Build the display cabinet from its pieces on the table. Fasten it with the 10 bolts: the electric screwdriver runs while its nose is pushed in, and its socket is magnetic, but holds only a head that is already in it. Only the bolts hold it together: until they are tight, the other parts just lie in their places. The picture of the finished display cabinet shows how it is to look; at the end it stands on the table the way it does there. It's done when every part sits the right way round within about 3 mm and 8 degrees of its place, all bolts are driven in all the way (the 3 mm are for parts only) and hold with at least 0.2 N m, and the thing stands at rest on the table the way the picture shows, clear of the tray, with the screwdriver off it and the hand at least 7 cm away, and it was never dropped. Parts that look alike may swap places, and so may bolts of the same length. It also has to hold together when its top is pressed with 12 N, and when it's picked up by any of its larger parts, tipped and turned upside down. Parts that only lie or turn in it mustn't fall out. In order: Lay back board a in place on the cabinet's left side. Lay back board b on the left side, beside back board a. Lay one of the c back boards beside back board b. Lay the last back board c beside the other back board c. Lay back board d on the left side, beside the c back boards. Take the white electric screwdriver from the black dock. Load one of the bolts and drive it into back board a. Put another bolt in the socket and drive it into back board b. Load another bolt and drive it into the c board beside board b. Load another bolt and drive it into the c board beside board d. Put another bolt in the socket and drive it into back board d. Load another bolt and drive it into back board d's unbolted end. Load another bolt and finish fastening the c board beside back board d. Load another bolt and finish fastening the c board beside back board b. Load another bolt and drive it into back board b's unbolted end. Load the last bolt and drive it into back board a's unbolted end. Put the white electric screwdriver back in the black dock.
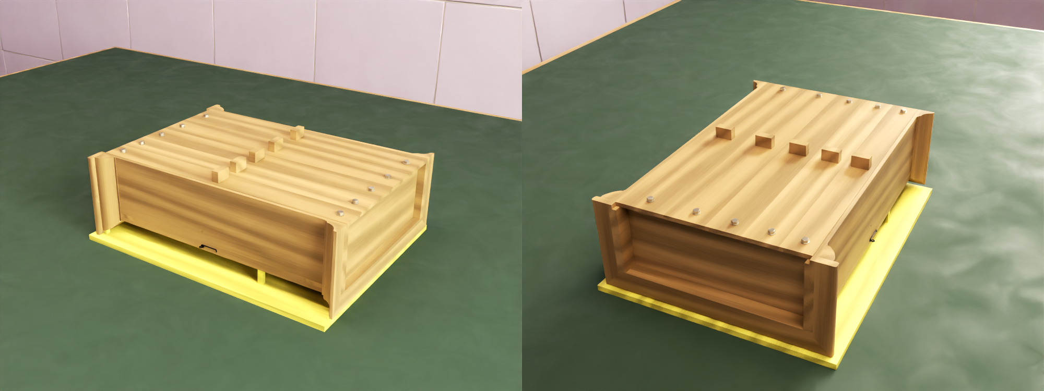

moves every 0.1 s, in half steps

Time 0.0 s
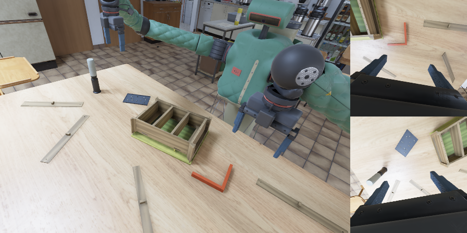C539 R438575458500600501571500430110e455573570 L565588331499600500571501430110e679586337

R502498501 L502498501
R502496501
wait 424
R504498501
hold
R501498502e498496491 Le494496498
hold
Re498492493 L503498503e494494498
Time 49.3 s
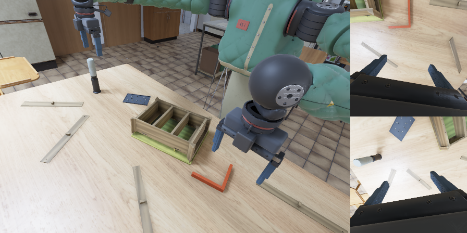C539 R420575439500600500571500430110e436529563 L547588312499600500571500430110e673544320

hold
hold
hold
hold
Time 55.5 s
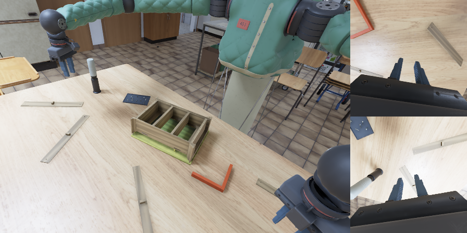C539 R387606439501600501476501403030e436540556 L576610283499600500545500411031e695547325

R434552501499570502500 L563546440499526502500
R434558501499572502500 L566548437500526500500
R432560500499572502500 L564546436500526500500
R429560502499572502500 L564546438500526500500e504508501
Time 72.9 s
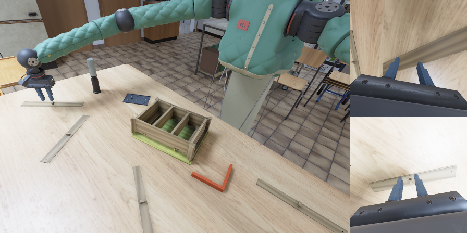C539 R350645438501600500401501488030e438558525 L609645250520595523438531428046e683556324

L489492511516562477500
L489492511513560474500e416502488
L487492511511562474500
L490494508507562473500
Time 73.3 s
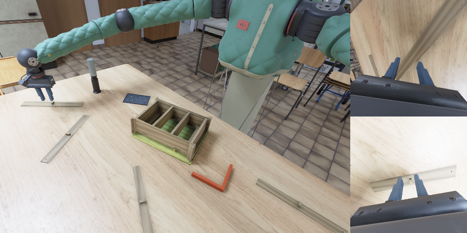C539 R350645438501600500401501488030e438558525 L606644252550585517419552474046e671555321

R501496502 L491504510505558474500
L504514507501538482500
L517522505501520490500
L522520502
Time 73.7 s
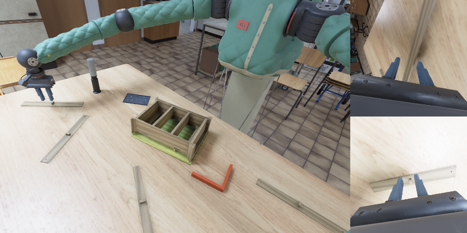C539 R350645438501600500401501487030e438558525 L606646253564577502423564499046e668556321

L514514502500502500500
L508504502
L501498502498500499460
L499496502498500499460
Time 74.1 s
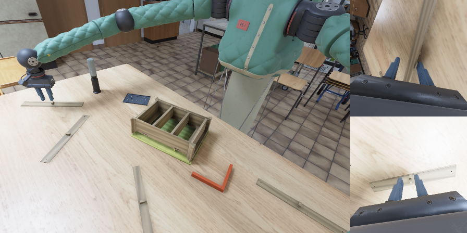C539 R350645438501600500401501488030e438558525 L609649253564576500424564500046e669557321

L499496504500500500460
hold
L501496502499500502476
hold
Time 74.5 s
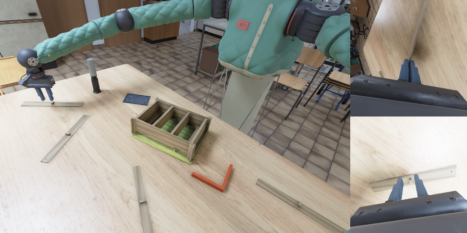C539 R350645438501600500401501488030e438558525 L608649253564577500423564500004e669557321

hold
hold
hold
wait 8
L502494501499500510500
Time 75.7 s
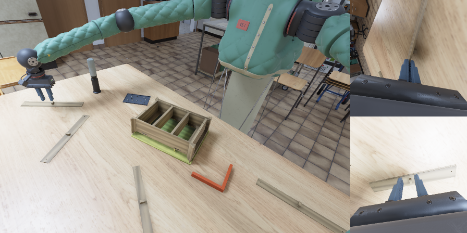C539 R350645438501600500401501488030e438558525 L608649253564577500423564500003e670556321

L502490501500500523500e516494500
L506488502501500535500
L506488502501500544500
L510488503501498550500
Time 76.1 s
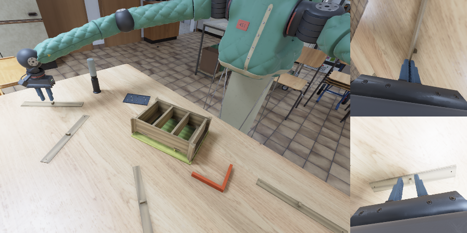C539 R350645438501600500401501488030e438559525 L609648253544590500410544501003e683553323

L508490502500498556500
L508494502501500560500
L508494500501500560500
L510496501501500560500
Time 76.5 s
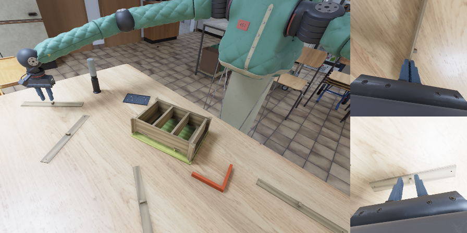C539 R350645438501600500401501488030e438559525 L610647253502600501400502501003e704551329

L510498503501500560500
L509500504500500556500e552502524
L507502504499500551500
L505504503499498543500
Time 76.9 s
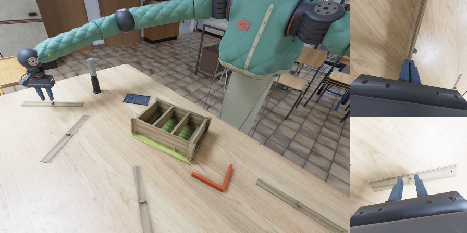C539 R350645438501600500401501488030e438559525 L612647253466594501406466501003e719550335

L506506502499498535500
L504504501501500521500
L501498502500500508527
L499496504
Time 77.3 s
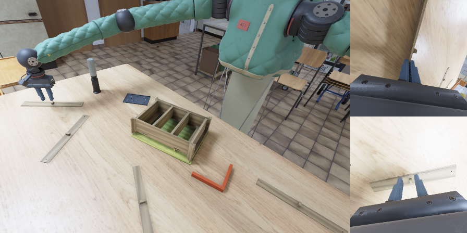C539 R350645438501600500401501488030e438559524 L613648253447585500415447501009e723551338

hold
hold
hold
L501506502
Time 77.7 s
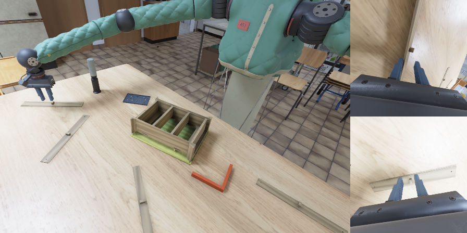C539 R350645438501600500401501488030e438559524 L613649253447585500415447501030e723551338

L503518503
L508522502
L514518502
L524506502
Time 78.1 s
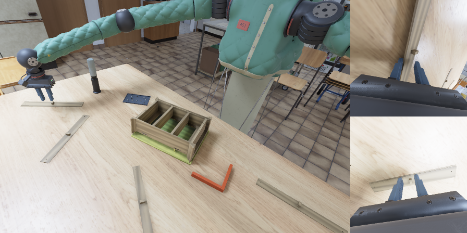C539 R350645438501600500401501488030e438559524 L615654253447585500415447500030e723553338

L534496503
L529486501
L516478500500498500500
L509474498500480494500
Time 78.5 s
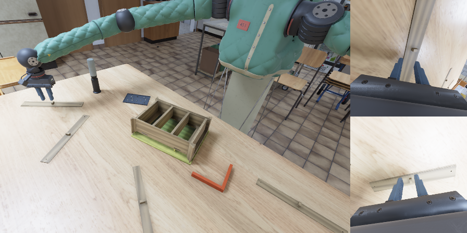C539 R350645438501600500401501488030e438559525 L620652253447585500415447500030e726551339

L508478494502458484500
L506480493505446481500
L504482491505442481500e479490486
L505484489508438479500
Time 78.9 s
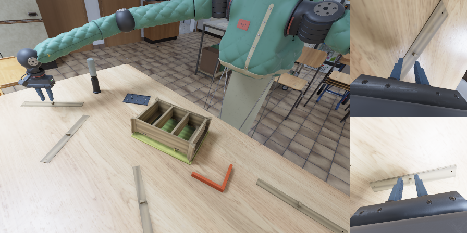C539 R350645438501600500401501488030e438559524 L622647250464592484417461461030e727546340

L504488491512434478500
L504494493516432479500
L500490492517430482500
L500490492519432484500
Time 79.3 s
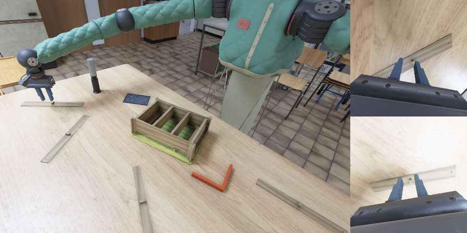C539 R350645438501600500401501487030e438558524 L622647248487598483444478420030e721547336

L498490493520432487500
L497492495522434489500e437518471
L497492495520442493500
L495490495516454496500
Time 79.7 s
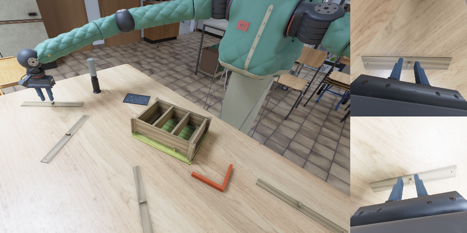C539 R350645438501600500401501488030e438559525 L622646246498600495486495401030e712550332

L497490497511466499500
L496492499508478500500
hold
L499496502500498500500
